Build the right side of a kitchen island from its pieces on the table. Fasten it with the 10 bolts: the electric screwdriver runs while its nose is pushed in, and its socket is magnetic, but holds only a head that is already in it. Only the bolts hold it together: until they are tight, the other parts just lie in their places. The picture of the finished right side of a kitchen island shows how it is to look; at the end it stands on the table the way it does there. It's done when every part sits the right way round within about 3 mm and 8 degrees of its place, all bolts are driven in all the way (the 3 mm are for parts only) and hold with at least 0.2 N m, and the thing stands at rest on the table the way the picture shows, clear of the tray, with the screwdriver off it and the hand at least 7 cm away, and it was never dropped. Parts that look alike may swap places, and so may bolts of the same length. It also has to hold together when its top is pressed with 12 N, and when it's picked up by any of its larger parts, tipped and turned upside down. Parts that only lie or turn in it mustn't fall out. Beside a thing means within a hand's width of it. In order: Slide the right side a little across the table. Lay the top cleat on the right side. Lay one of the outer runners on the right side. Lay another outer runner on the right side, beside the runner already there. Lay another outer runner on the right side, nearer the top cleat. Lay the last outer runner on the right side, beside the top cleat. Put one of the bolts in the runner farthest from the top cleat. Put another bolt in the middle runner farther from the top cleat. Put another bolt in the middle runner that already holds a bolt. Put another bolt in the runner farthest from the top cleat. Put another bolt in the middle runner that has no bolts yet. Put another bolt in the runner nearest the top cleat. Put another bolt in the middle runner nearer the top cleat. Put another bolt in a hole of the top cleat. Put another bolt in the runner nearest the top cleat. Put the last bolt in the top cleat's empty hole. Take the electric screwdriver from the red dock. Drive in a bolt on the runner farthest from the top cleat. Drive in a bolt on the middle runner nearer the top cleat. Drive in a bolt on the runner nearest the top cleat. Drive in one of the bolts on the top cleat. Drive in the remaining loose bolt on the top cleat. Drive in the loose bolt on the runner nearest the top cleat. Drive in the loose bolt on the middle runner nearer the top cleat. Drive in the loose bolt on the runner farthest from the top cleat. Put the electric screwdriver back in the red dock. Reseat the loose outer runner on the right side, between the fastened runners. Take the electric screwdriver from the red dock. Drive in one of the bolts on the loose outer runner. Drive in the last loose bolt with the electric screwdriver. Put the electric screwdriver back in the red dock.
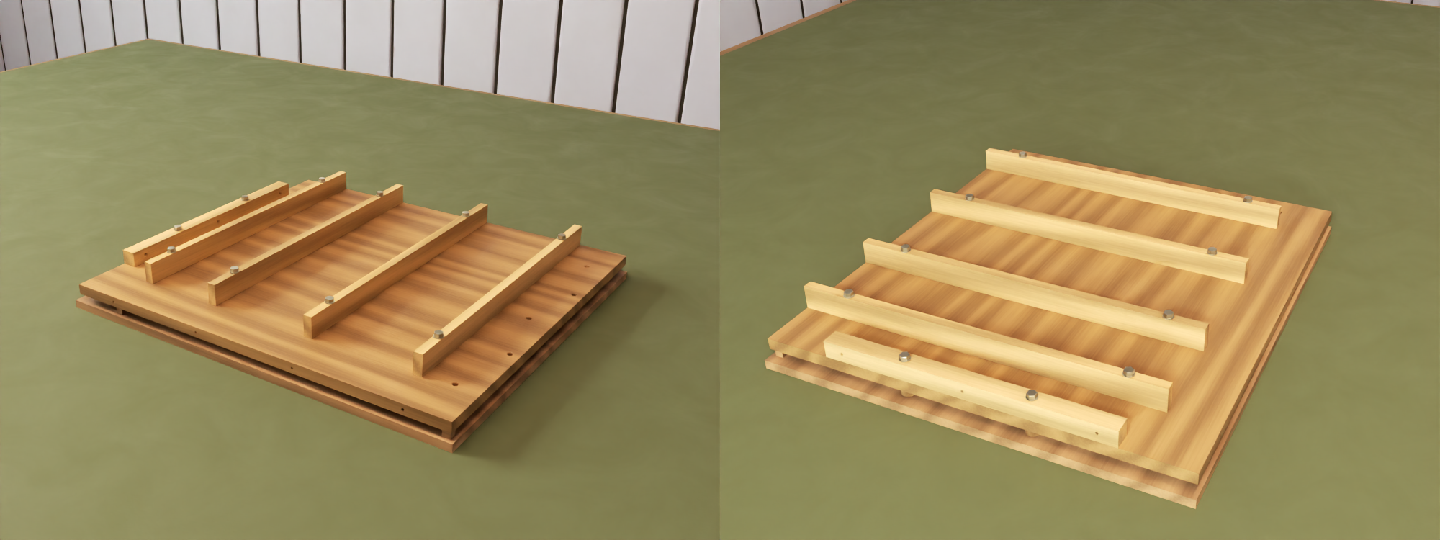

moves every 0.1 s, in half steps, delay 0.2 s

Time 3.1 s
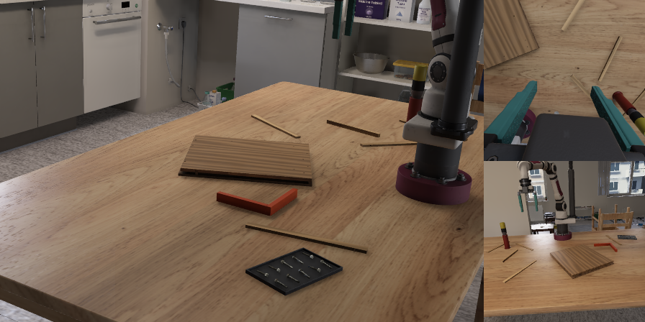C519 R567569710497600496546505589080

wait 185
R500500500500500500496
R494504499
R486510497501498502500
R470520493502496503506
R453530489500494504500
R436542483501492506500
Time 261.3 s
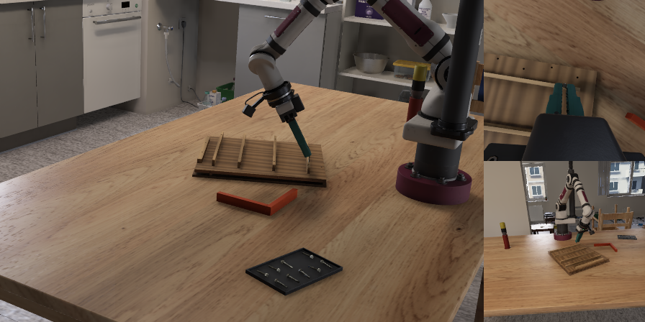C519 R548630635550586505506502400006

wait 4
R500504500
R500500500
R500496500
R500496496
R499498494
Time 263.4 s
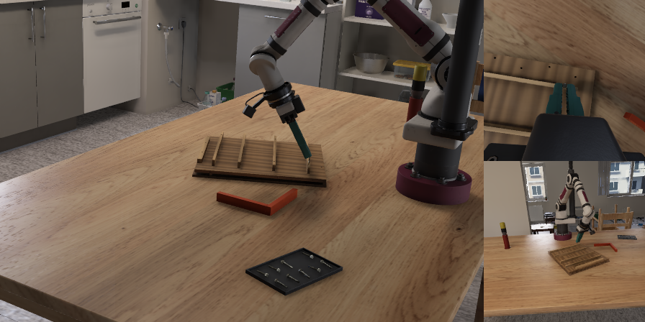C519 R548629634549587504506502400006

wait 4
R500504500
R500506500
hold
R500502500
hold
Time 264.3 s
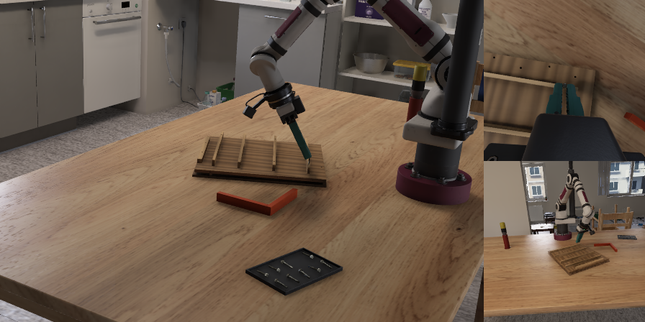C519 R548630634549587504506502400006

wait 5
R500504500
R500508500
R499510498
R499510498
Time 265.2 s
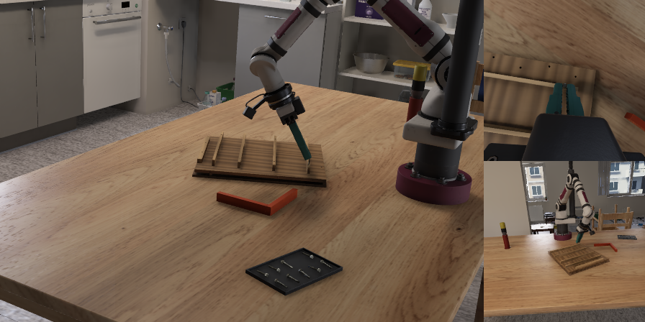C519 R548631634549587504506502400006

R500510500
R500508500
hold
hold
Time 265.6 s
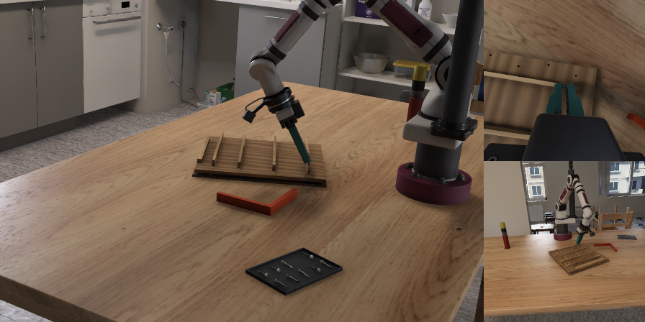C519 R548633634549587504506502400006

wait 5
R500500500501500502500
R501500502499500503500
hold
R500500500
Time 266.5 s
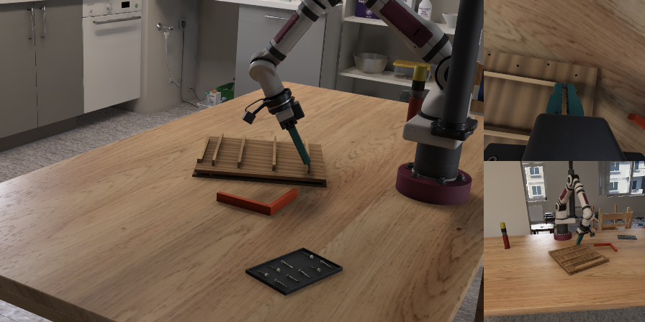C519 R548633634548587505506502400006

hold
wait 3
R500502500
R500504500
R500506500
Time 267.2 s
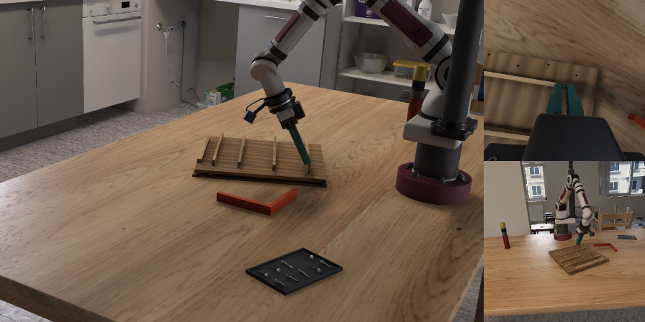C519 R548633634548588504506501400006

hold
hold
hold
hold
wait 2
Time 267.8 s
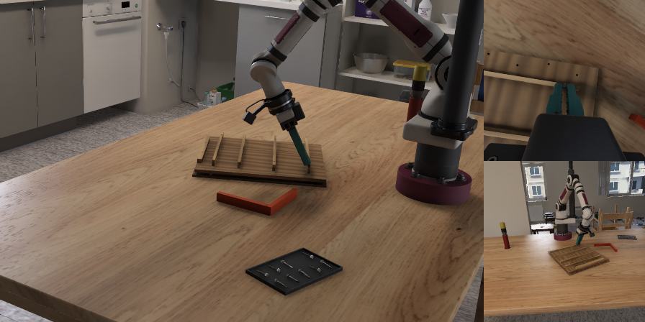C519 R548634634548588504506502400006

R500502500500500500507
R500500500
hold
hold
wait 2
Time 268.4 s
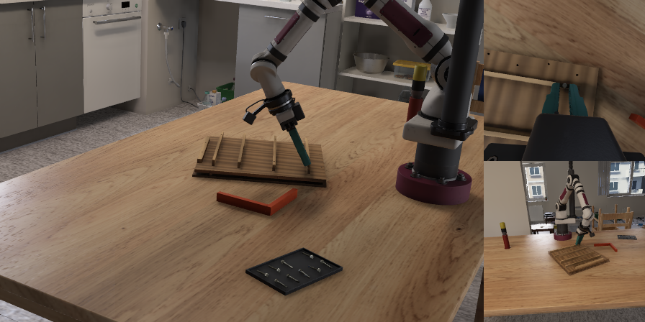C519 R548634634548588504506502400013

hold
hold
hold
hold
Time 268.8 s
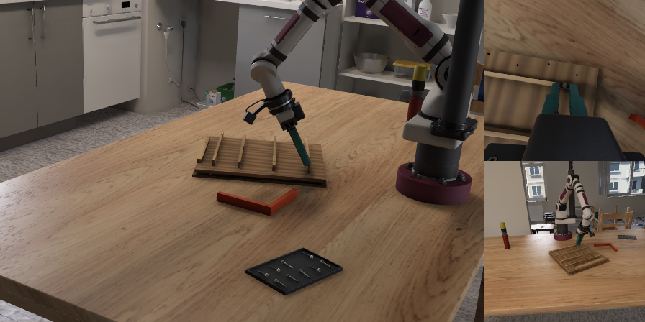C519 R548634634548588504506502400013

hold
hold
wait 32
R500496500
R497494499
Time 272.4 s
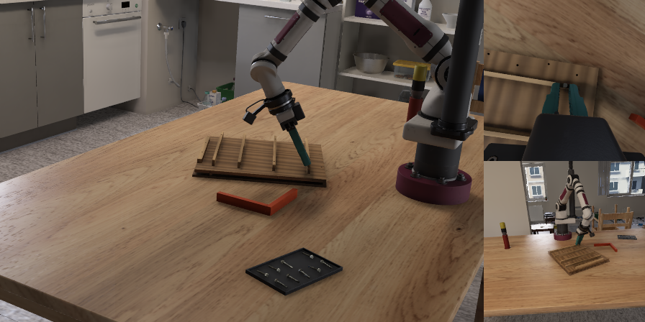C519 R548634634548588504506502400013

R496488500
R493484500
R490482495498498501500
R487480487495494503500
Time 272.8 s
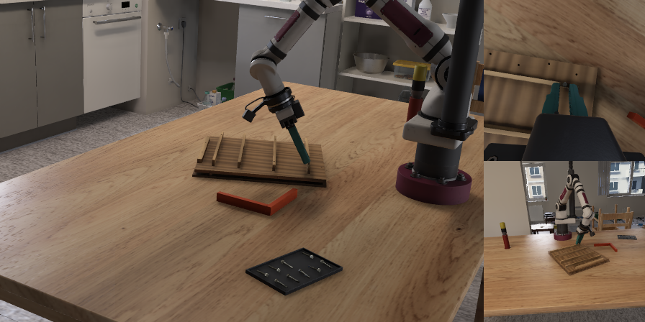C519 R547632634548588504506502400013

R481482474487486506500
R476486458480480510500
R468492437472470512500
R463496422466464517500
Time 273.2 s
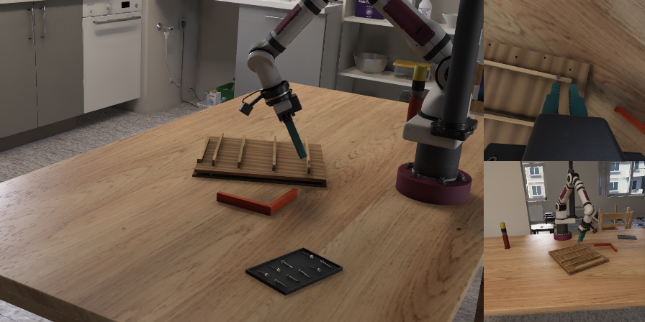C519 R543628629544590501515494401013

R462500408460458520500
R461500399459456521500
R462500394457454522500
R465502390457454522500
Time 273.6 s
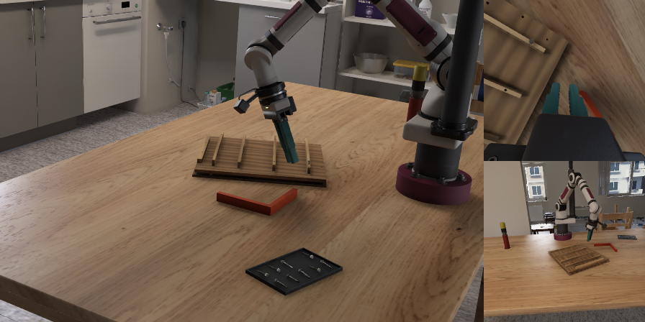C519 R535628611534593489544474414013

R470502387457456522500
R475502384457456522500
R479502383455456523500
R484504383457456522500
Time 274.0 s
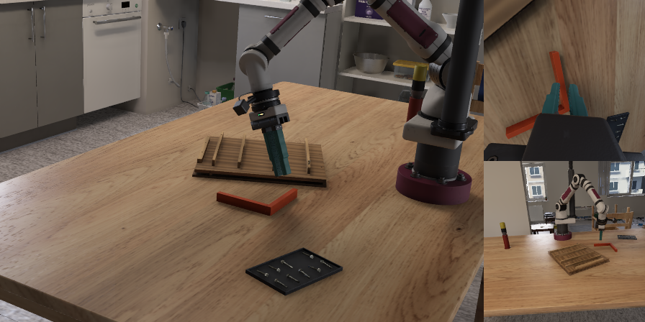C519 R529628588527592472573462444013

R488506383457456522500
R493506382457458522500
R498508383459458521500
R503508383459458521500
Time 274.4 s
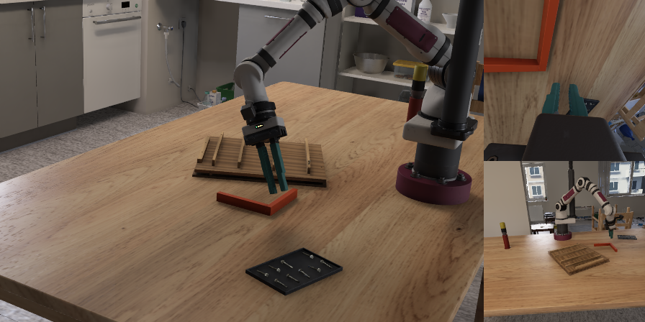C519 R526629563525585454591463482013

R507510383458458519500
R510512383460460520500
R515514385460460520500
R519514387460462520500
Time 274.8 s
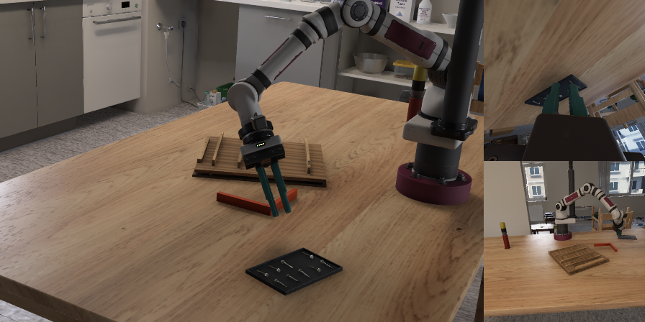C519 R528631539531574441595476519013

R522514395464464518500
R525516407467468516500
R523518427472474512500
R518520446477482509500
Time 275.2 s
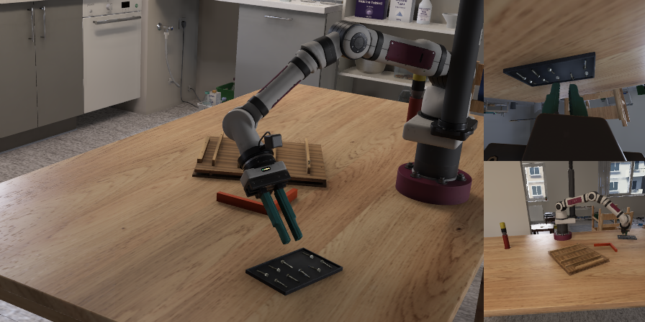C519 R532634517540563434588495548013

R511518468487490506500
R506514482493496504500
R500508493497498502500
hold
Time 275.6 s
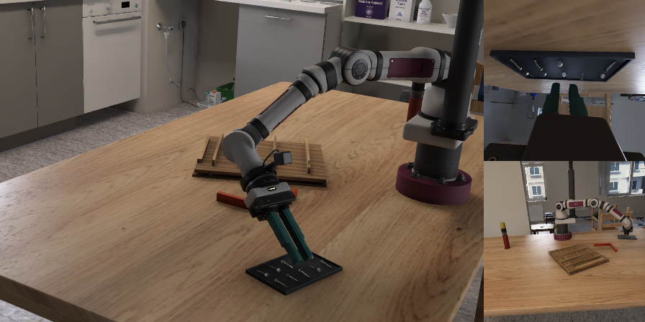C519 R535637509544558431583504556013

R500500500
hold
hold
hold
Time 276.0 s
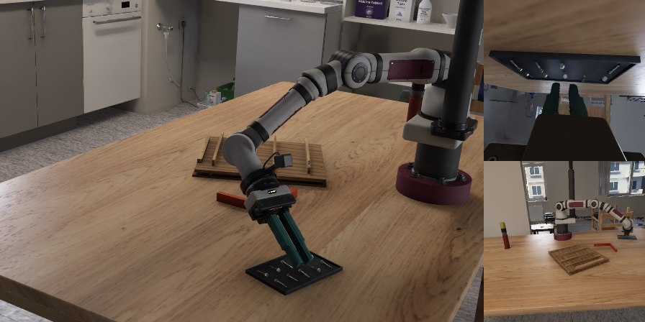C519 R535637509544558431582505557013

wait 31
R500502500
R498506501
R498512501500498500500
R498514501
R500512500500498500500
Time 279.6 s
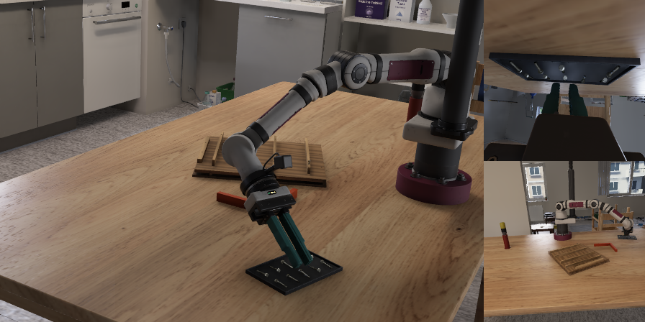C519 R535639509544558431582505557013

R500508500
R500508500
hold
hold
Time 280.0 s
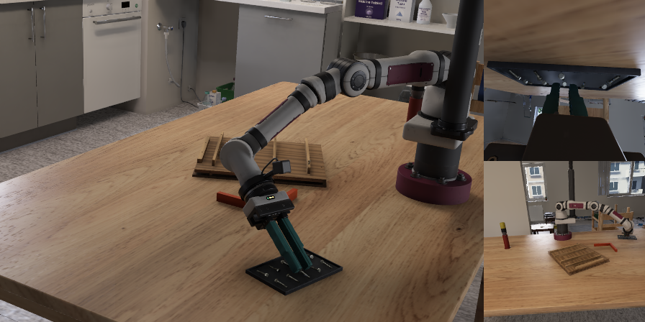C519 R535641509545558432581505558013

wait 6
R500502500
hold
hold
hold
hold
hold
R500504500500500500496
hold
hold
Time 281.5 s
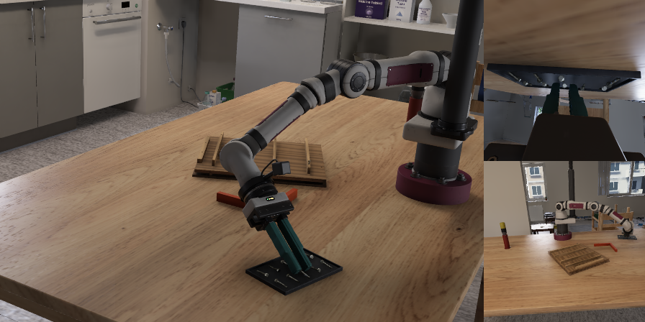C519 R535641509545558432582505558013

R500504500501500502497
hold
hold
hold
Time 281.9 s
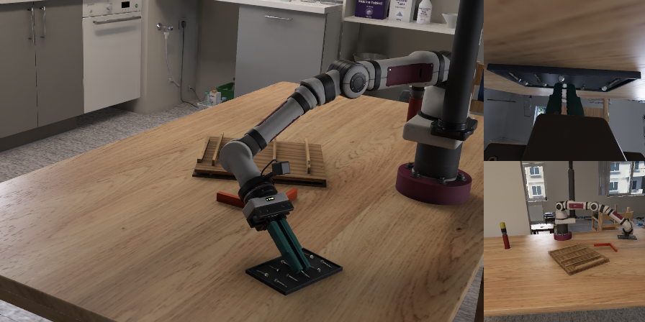C519 R535641509545557432582505558006

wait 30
R500502500501500502497
R500498500
R500492500
R498484501502502499500
R495480510505504497500
R488476522508508495500
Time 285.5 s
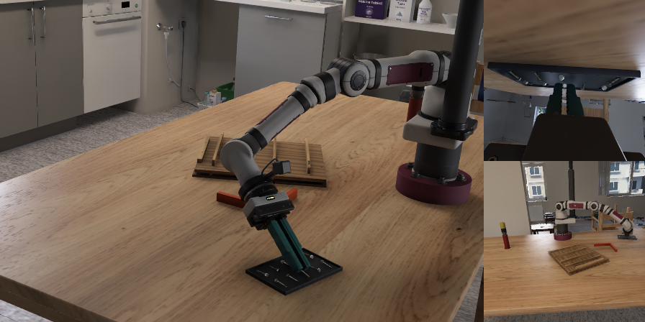C519 R535640509545558432582505558006

R480476540515514493500
R471478560523522491500
R467480579529530487500
R465482592533534484500
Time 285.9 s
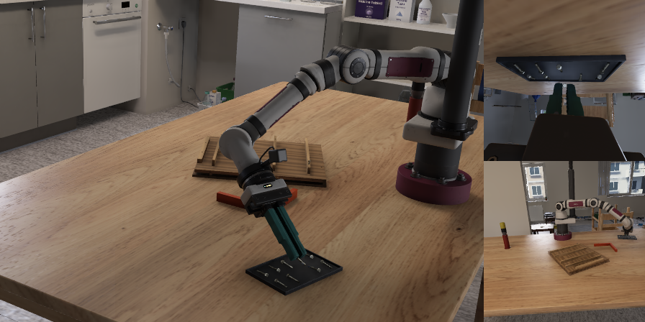C519 R532635516541562433586498551006

R466482601536536482500
R469484606539538483500
R474486610541540482500
R476488614541540482500
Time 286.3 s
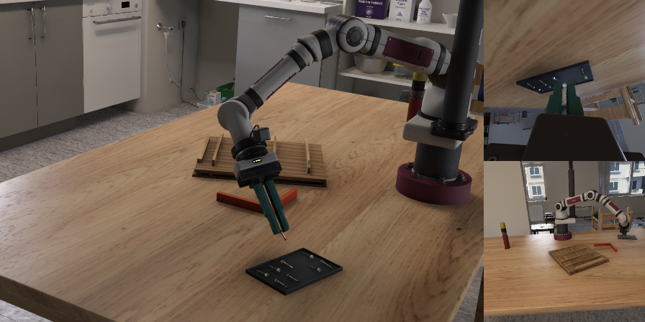C519 R524632535532572439594479525006

R477488615540540480500
R482490615540540480500
R487490616541540479500
R492492616542540481500
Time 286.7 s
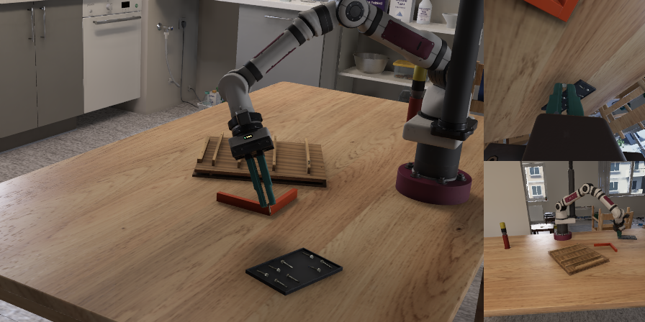C519 R520629558526583452593464489006

R496492618542540481500
R498492619544542480500
R502492621544542480500
R506494619544542480500
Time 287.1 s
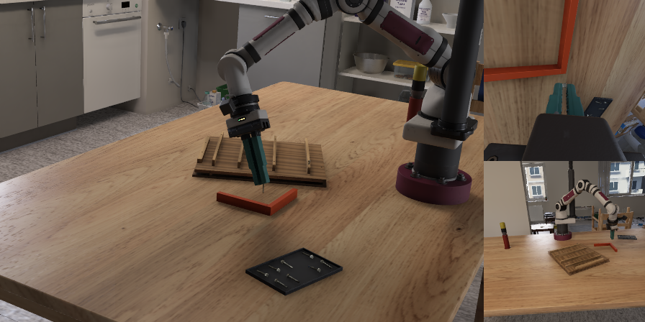C519 R518627583527591469579461453006

R512496617544544480500
R515496615544544480500
R520498612544542480500
R521500607544542480500
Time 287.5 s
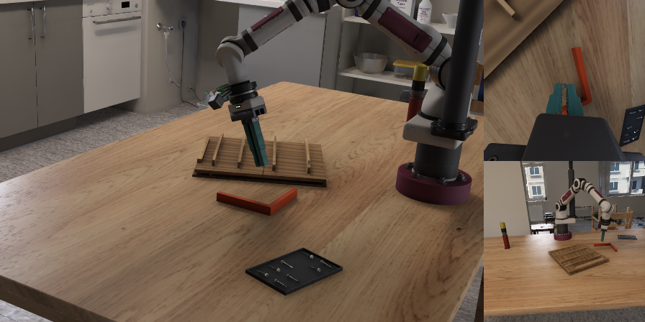C519 R520626607533594487553470421006

R521502598541540482500
R519506584537534484500
R517510565529526487500
R513514544520518490500
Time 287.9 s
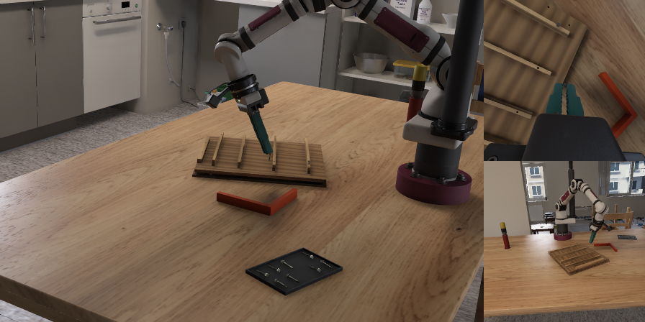C519 R524625628543590501524490404006

R509514525513510494500
R503512512
R500508504
hold
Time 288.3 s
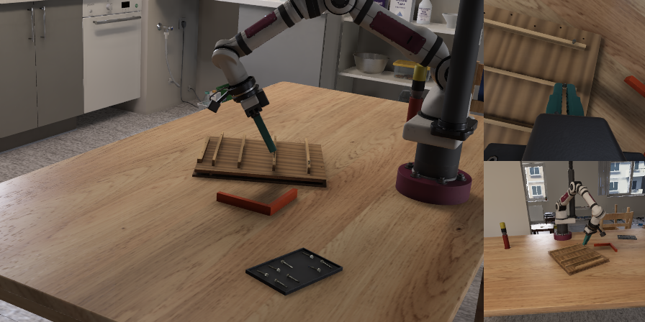C519 R527628636549587507513501401006

hold
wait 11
R500502500
R500506500
R500510500
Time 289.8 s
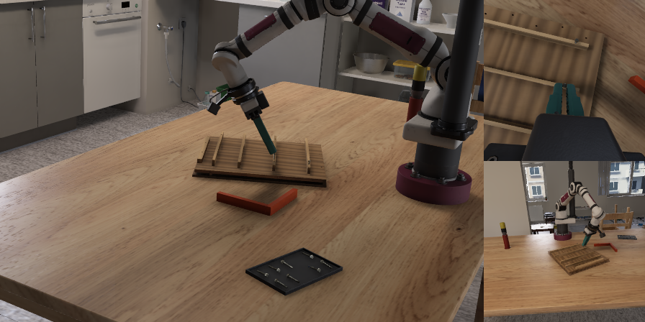C519 R527629636549587508513501401006

R500508500
hold
hold
hold
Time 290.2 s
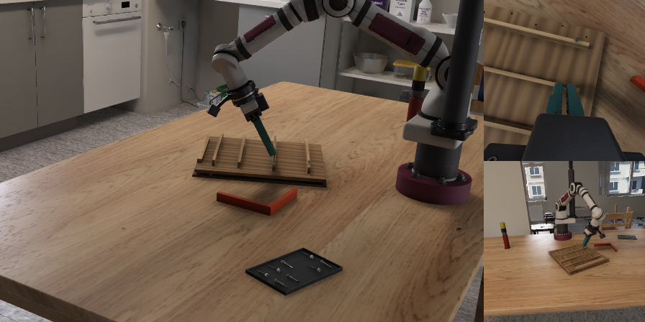C519 R527630636549587508513501401006

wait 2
R500502500
R500498500
R499496498
R500494496
R499496494
R500500496
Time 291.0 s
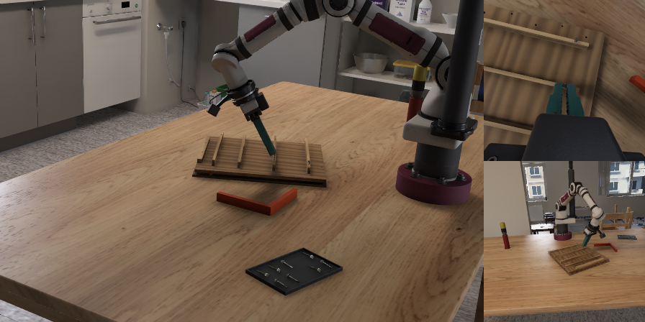C519 R527629636549587508513501401006

hold
hold
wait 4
R501500502497500499500
hold
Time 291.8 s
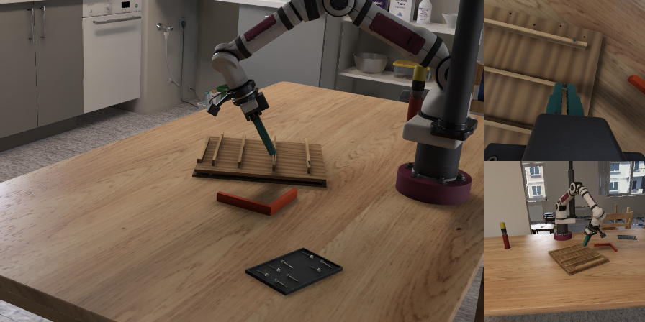C519 R527629635549587508513501401006

hold
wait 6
R500504500
R500508500
hold
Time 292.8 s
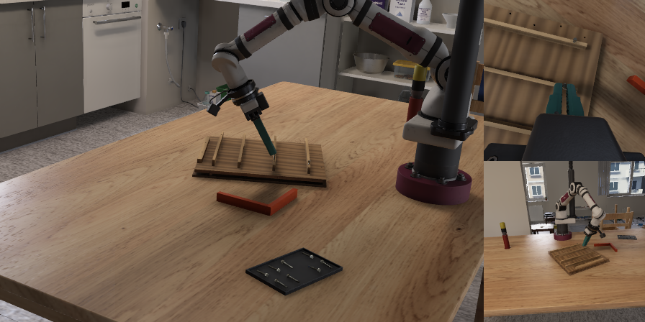C519 R527629636549587507513500401006

hold
hold
hold
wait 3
R500502500
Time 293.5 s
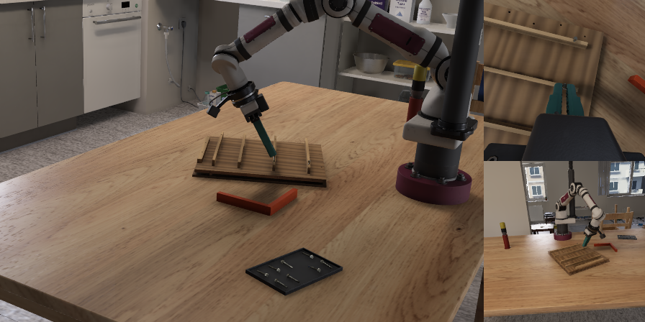C519 R527630636549587507513500401006

R500504500
R500508500
R500510500
R500512500
R500510500
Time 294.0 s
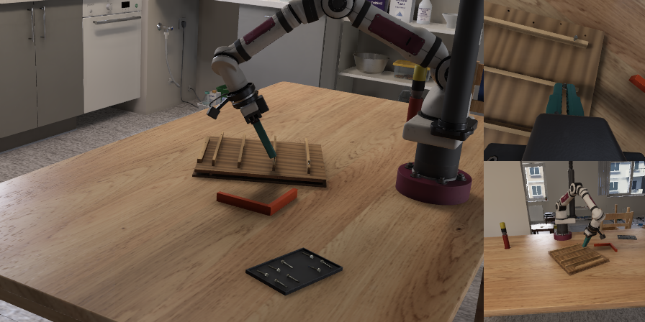C519 R527632636549587507513500401006

R500508500
hold
hold
hold
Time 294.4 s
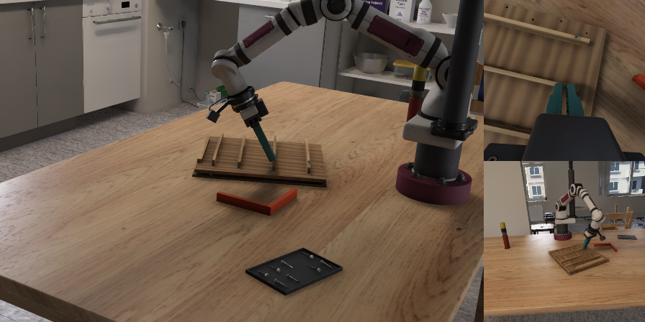C519 R527633636549587507513500401006

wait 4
R500504500
R500506500
hold
R500502500
hold
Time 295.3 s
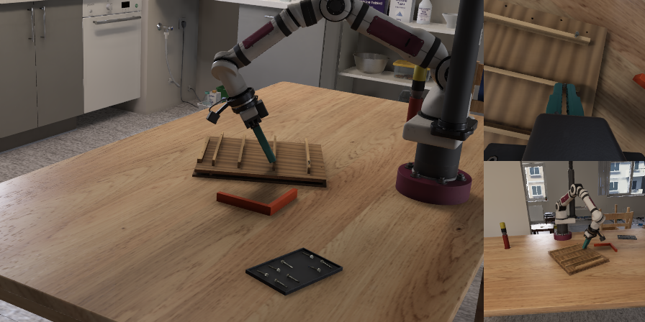C519 R527634636550587507513500401006

hold
hold
hold
R500502500500500500507
hold
R500500500
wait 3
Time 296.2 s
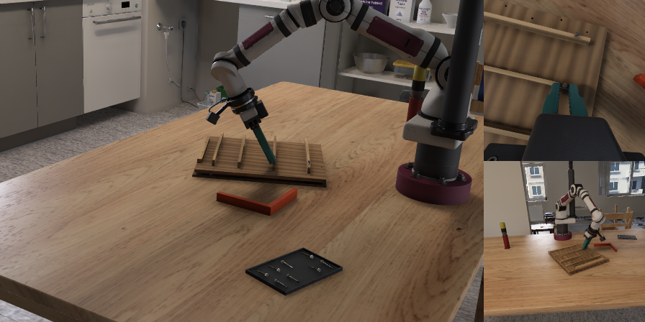C519 R527634636550587507513500401013

hold
hold
hold
hold
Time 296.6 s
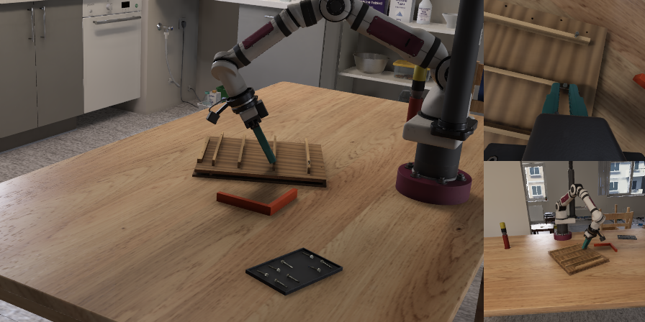C519 R527634636550587507513500401013

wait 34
R498498501
R497496499
R497490499
R496486500
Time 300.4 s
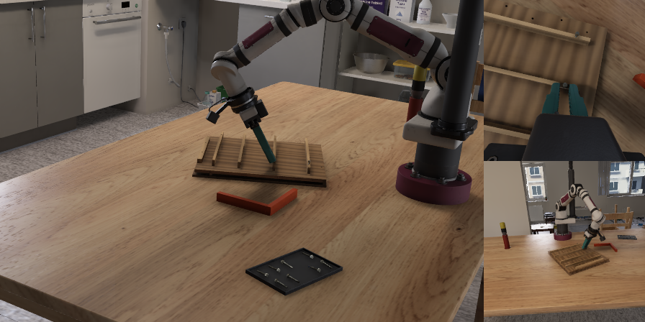C519 R527633636550587507513500401013

R493482497498500501500
R490482492497498502500
R490482480492492503500
R487484468487486506500
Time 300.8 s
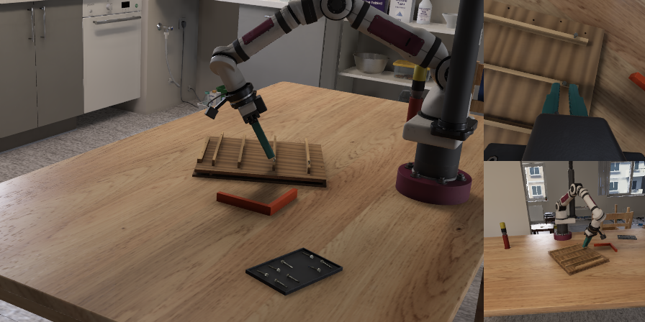C519 R525630635549587506513499401013

R484488448479478511500
R481492432472470515500
R481496416466464517500
R480500404460460520500
